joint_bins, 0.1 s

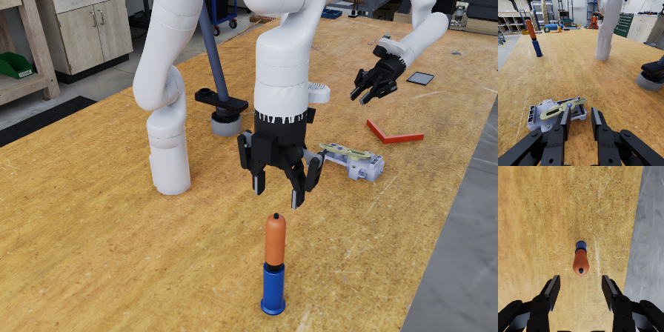R joints -2 25 35 83 -15 76 -52, 487 -521 279, 0 0 -100, 100 0 0, 61. L joints -28 49 -32 108 -38 62 139, 395 126 168, -32 -83 -46, -93 36 0, 31. Camera 752 -1003 692, -46 69 -56, 84 55 -1

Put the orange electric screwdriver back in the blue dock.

128 128 128 128 128 128 128 181 128 128 128 128 128 128 128 91
